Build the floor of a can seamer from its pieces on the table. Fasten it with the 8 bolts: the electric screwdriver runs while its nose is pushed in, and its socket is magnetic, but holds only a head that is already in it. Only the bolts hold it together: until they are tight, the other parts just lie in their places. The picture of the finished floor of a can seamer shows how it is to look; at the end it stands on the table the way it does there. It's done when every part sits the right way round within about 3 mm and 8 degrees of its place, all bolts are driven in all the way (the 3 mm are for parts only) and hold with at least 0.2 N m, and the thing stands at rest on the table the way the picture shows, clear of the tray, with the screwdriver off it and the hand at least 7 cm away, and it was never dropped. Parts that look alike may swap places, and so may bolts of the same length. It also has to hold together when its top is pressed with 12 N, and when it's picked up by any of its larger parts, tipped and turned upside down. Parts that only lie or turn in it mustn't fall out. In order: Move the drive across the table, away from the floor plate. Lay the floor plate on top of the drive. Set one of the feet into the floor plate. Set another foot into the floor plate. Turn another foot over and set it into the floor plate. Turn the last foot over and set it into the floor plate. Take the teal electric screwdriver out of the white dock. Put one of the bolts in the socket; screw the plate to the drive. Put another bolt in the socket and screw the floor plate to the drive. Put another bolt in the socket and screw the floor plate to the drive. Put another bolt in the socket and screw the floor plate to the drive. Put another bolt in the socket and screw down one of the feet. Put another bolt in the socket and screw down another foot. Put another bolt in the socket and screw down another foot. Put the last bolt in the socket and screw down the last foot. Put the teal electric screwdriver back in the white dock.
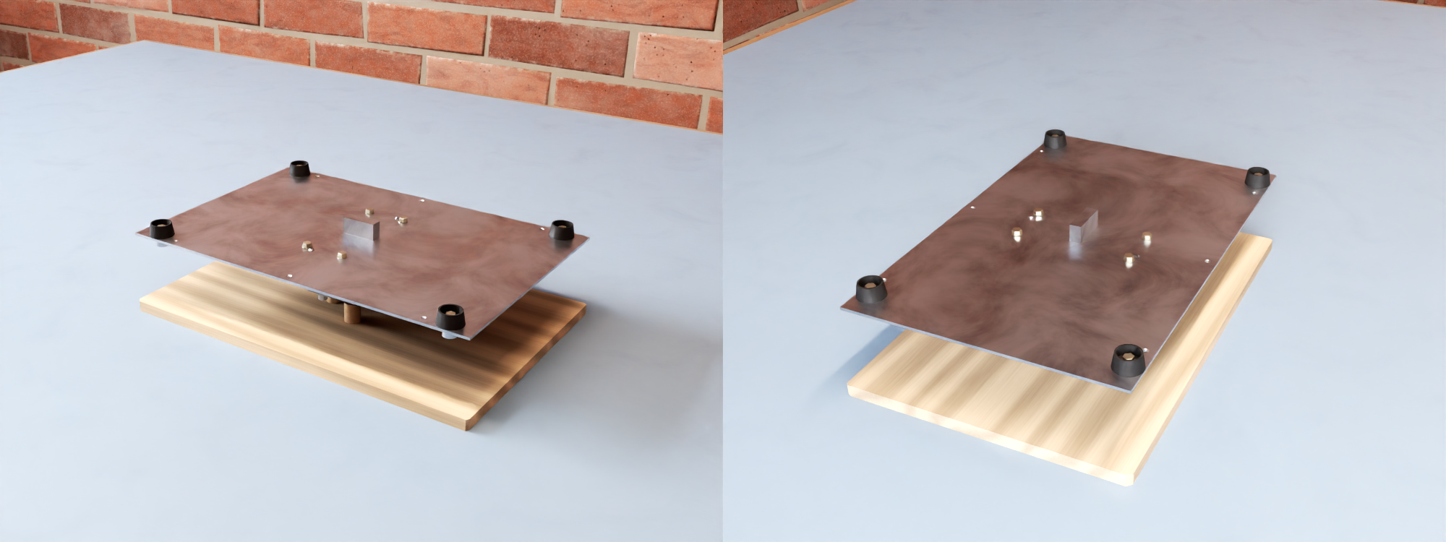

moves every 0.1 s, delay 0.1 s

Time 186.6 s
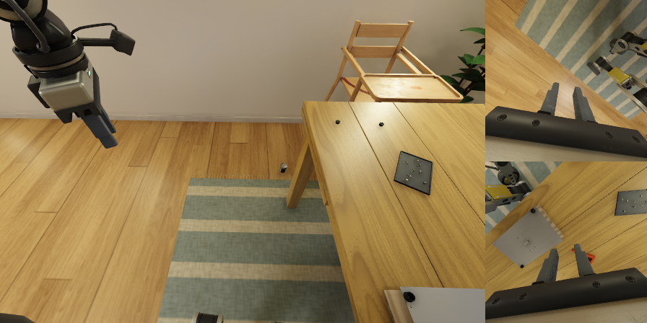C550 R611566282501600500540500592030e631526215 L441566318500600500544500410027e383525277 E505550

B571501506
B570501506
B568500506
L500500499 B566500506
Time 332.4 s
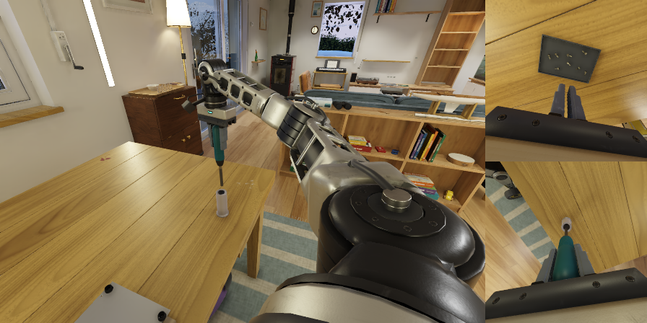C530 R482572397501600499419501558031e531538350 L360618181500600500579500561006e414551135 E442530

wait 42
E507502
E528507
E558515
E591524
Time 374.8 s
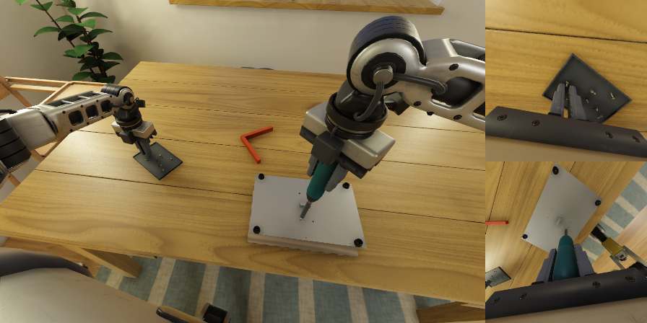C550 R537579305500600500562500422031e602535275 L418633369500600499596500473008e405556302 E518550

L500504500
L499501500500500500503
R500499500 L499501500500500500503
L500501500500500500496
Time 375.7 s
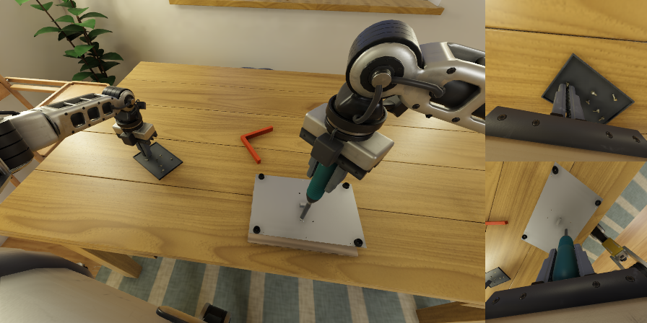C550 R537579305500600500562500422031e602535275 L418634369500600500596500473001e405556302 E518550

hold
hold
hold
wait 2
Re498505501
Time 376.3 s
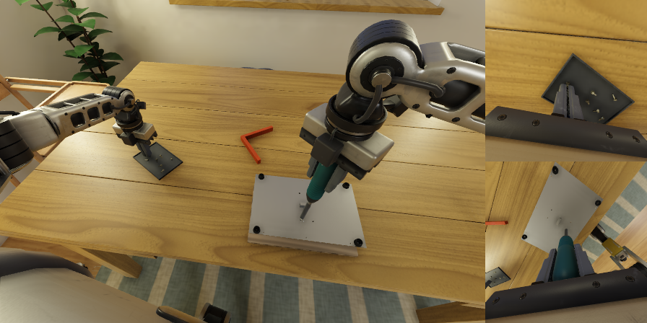C550 R537579305500600500562500422031e602535275 L418634369500600500596500473001e405556302 E518550

hold
hold
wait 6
R500500500
R500501500
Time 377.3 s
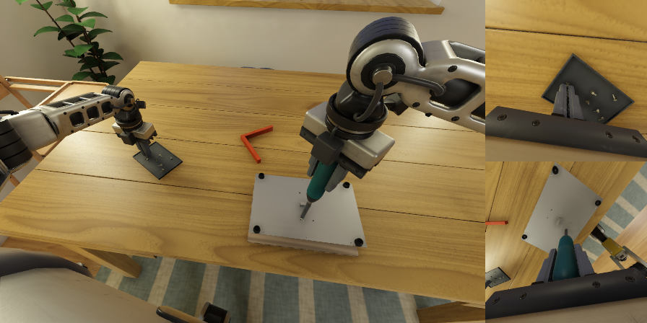C550 R537579305500600500562500422031e601536275 L418633369500600500596500473001e405556302 E518550

R499502500
R499502500
R500501500
R500501500
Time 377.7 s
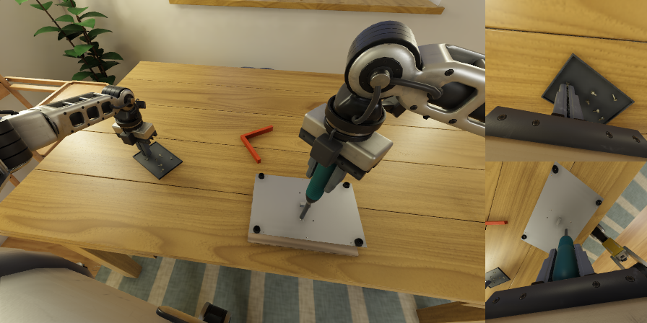C550 R537580305500600500562500422031e601536275 L418633369500600500596500473001e405556302 E518550

hold
hold
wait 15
R501499499
R502499498
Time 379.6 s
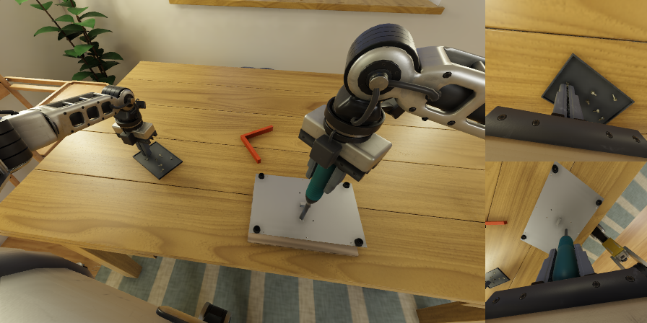C550 R537580305500600500562500422031e601536275 L418633369500600500596500473001e405556302 E518550

hold
R501500499
hold
hold
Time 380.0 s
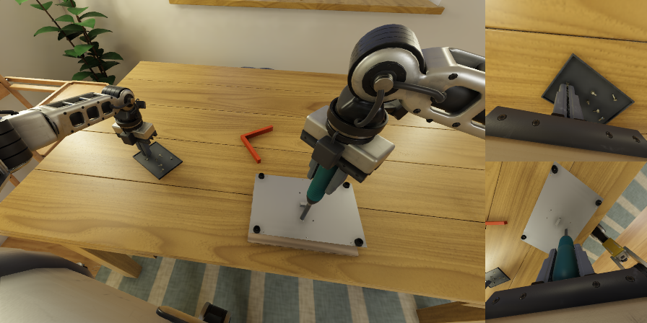C550 R537580305499600501562501422031e602537274 L418633369500600500596500473001e405556302 E518550

R500500500
R500501500
hold
hold
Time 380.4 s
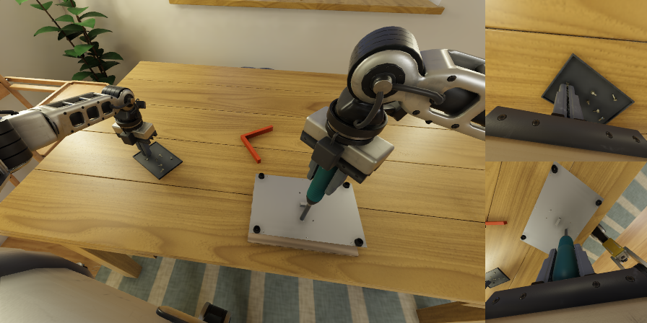C550 R537581305499600500562501422031e602537274 L418633369500600500596500473001e405556302 E518550

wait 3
Re498504501
hold
R500500499
R500501499
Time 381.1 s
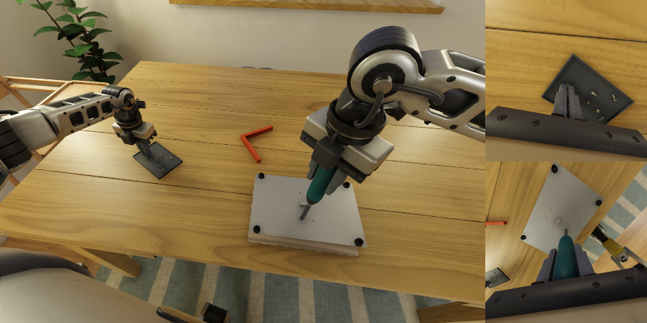C550 R537581305500600501562501422031e602538274 L418633369500600500596500473001e405556302 E518550

hold
hold
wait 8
R500501501
R499501502
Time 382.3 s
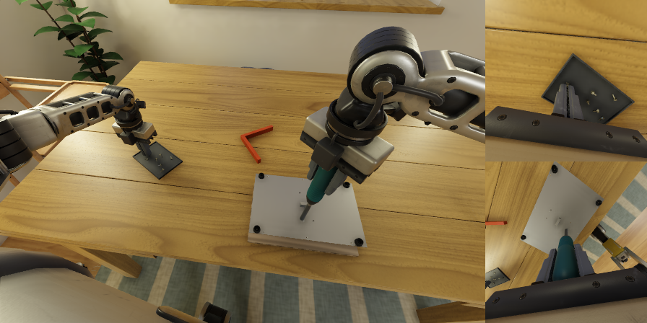C550 R537581305500600501562501422031e602538275 L418633369500600500596500473001e405556302 E518550

R498501503
R498501503
R499501501
R500500499
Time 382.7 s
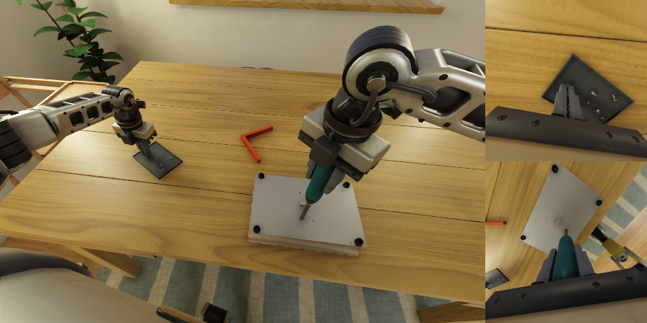C550 R537581305500600499562499422031e601538275 L418633369500600500596500473001e405556302 E518550

R501500499
hold
hold
hold
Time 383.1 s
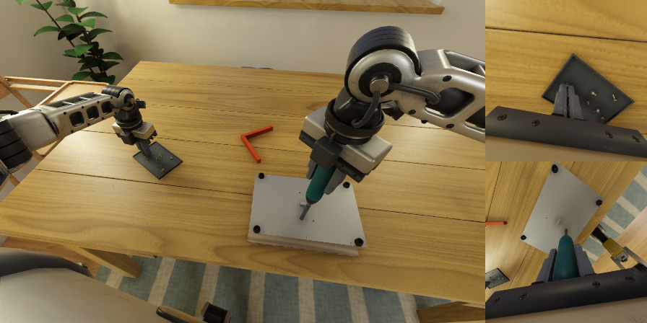C550 R537581305500600500562500422031e601538275 L418633369500600500596500473001e405556302 E518550

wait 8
R500501500
R500503500
R500504500
R500504500
hold
R500504500
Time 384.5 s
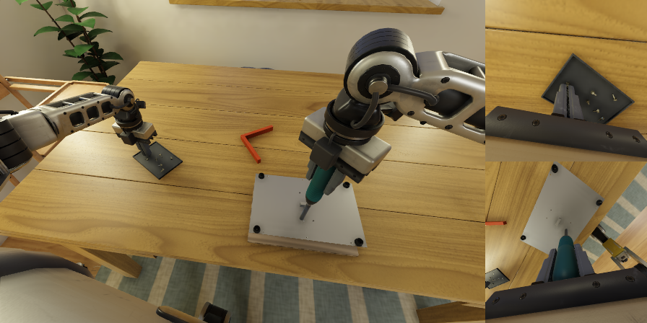C550 R537581305500600500562500422031e601538275 L418633369500600500596500473001e405556302 E518550

hold
hold
hold
hold
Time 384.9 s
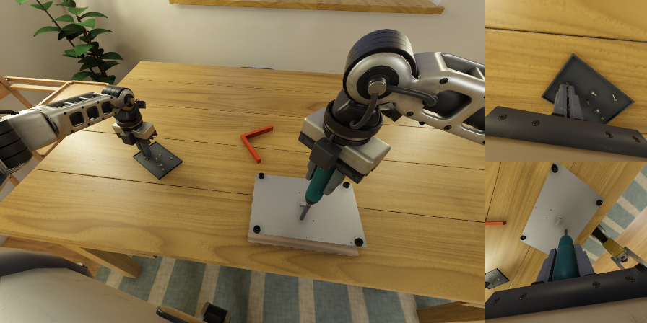C550 R537581305500600500562500422031e601538275 L418633369500600500596500473001e405556302 E518550

R500504500
hold
hold
hold
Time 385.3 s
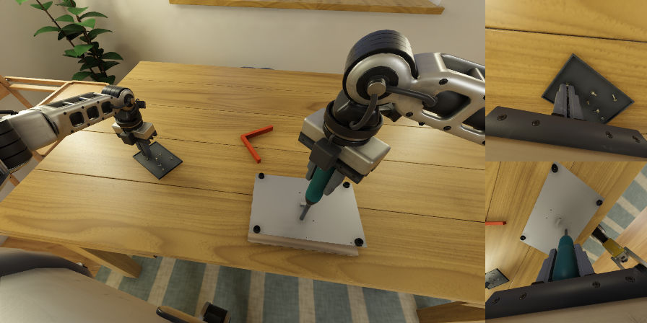C550 R537582305500600500562500422031e601538275 L418633369500600500596500473001e405556302 E518550

hold
R500504500
hold
hold
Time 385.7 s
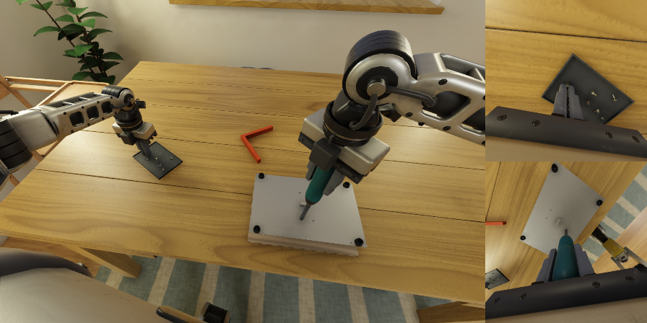C550 R537582305500600500562500422031e601538275 L418633369500600500596500473001e405556302 E518550

R500504500
hold
hold
R500504500
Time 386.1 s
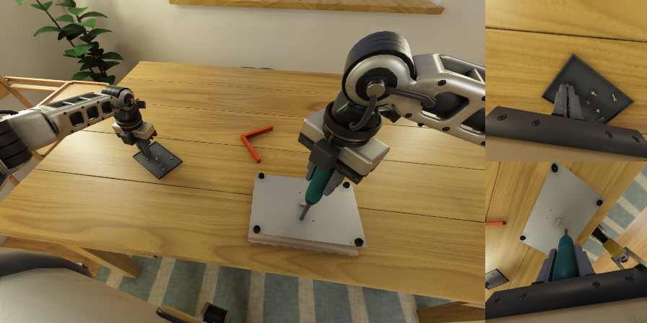C550 R537582305500600500562500422031e601538275 L418633369500600500596500473001e405556302 E518550

hold
hold
R500504500
hold
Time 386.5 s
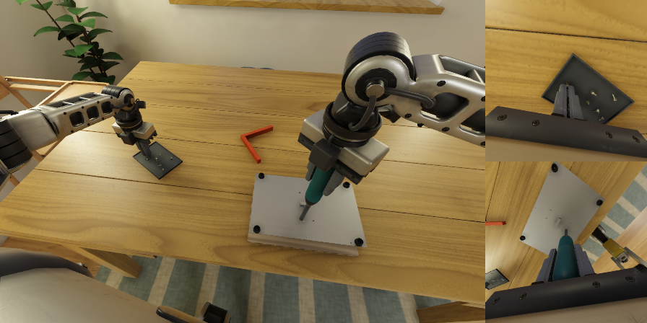C550 R537582305500600500562500422031e601538275 L418633369500600500596500473001e405556302 E518550

hold
R500504500
hold
R500504500
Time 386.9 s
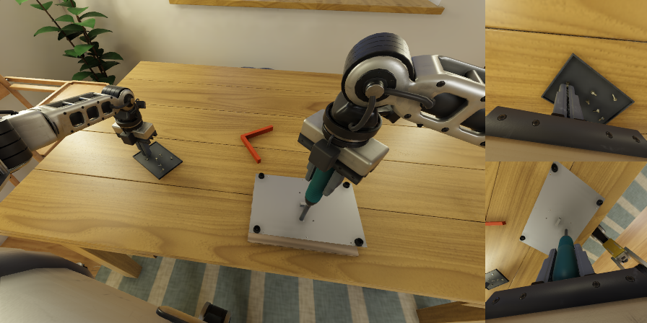C550 R537582305500600500562500422031e601539275 L418633369500600500596500473001e405556302 E518550

hold
R500504500
hold
R500505500
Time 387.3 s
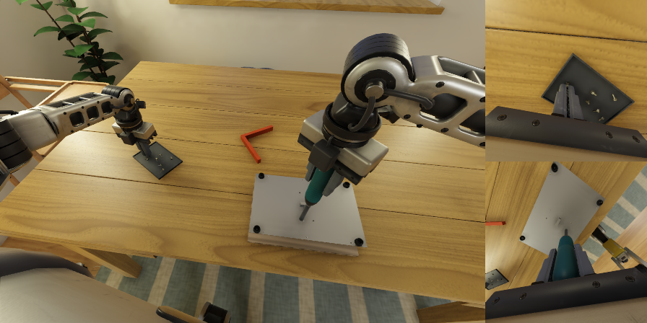C550 R537582305500600500563500422031e601539275 L418633369500600500596500473001e405556302 E518550

hold
hold
hold
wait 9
Re497516499
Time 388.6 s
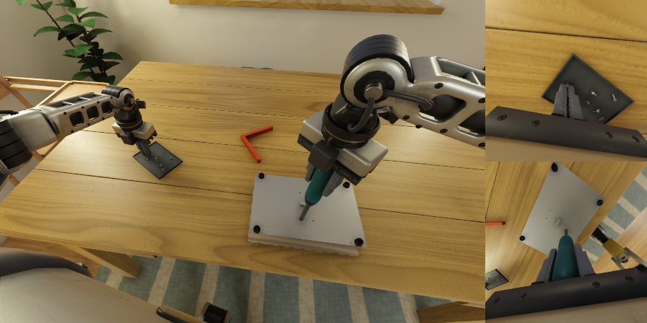C550 R537583305500600500562500422031e601539275 L418633369500600500596500473001e405556302 E518550

hold
R501504500
hold
hold
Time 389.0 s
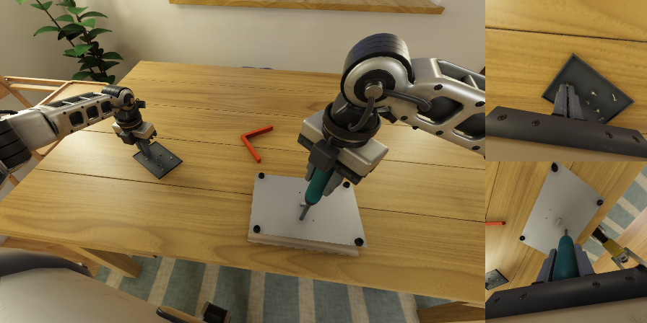C550 R537582305500600500562500422031e601542275 L418633369500600500596500473001e405556302 E518550

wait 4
R500504500
hold
hold
hold
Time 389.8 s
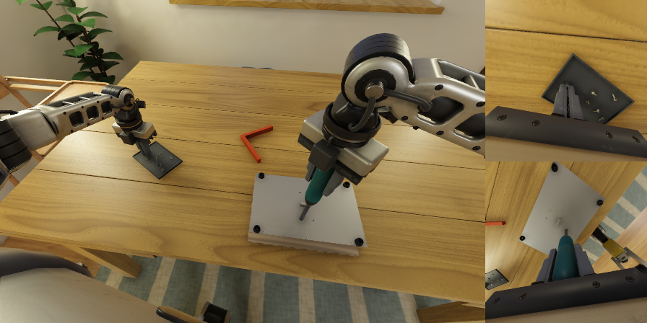C550 R537582305500600500562500422031e601542275 L418633369500600500596500473001e405556302 E518550

hold
hold
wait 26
R500502500 L500496500
R500497499e501494501 L502487500
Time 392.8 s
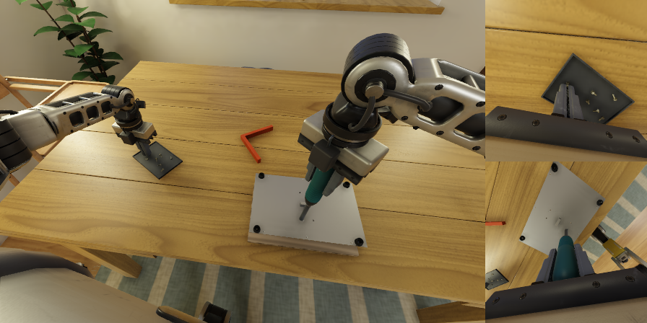C550 R537582305500600500562500422031e601542275 L418633369500600500596500473001e404556302 E518550

R499492499500499500500e501488501 L509480498500506496500
R499489500500498501500e502486501 L521479492499518490500
R497480501501496503500 L531482486499527484500
R496474504502493506500 L538486481499531480500
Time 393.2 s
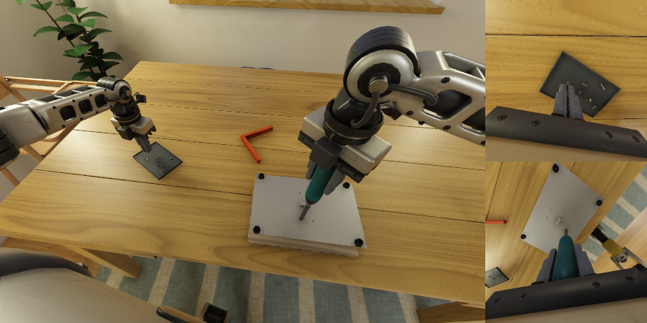C550 R536578305499600500564501423031e601537275 L425625367509600498590491457001e400553300 E518550

R488474514503489508500 L542485479501533478500
R478485524504487510500 L544486477504533478500
R468492531505486510500 L544486478507532477500
R465493533505487510500 L543486480509531476500
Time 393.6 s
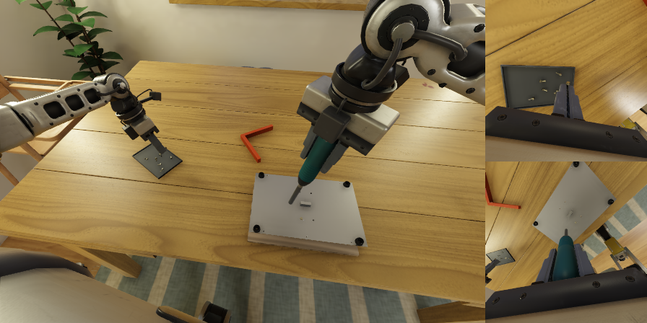C550 R529570312486599503575513435031e597535278 L443618358537592491552471420001e397553296 E518550

R465493533506487510500 L541486480512530475500
R467493534507487510500 L542485480514529474500
R468494533507488509500 L542485481516527474500
R469498531507488509500 L543487482518525474500
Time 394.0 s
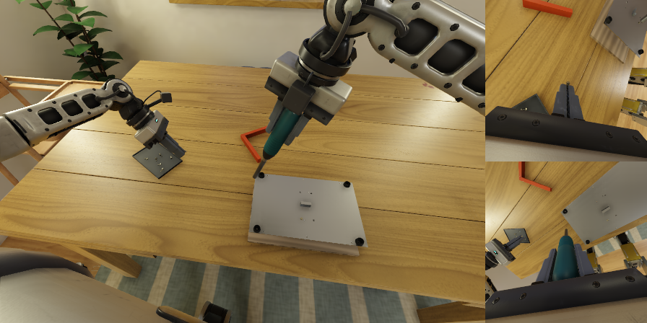C550 R514567327471595507583529453031e586536284 L461612350563576485502479402001e396557293 E518550

R475503523507490508500 L543492484515519479500
R483508514505493506500 L544497486508510489500
R490507506504496503500 L539501488503504496500
L530503492
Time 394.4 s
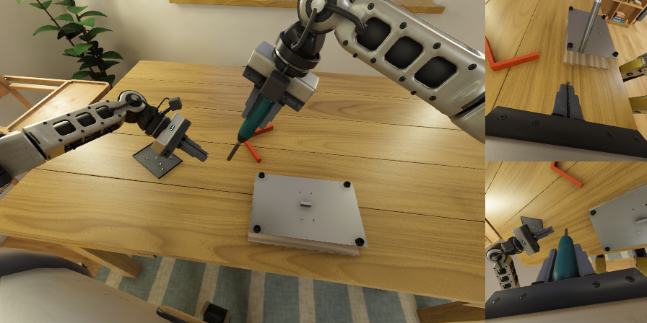C550 R505568335461591510585540466031e581538286 L478609344576562481477499403001e399562293 E518550

L518503496
hold
L501500500
hold
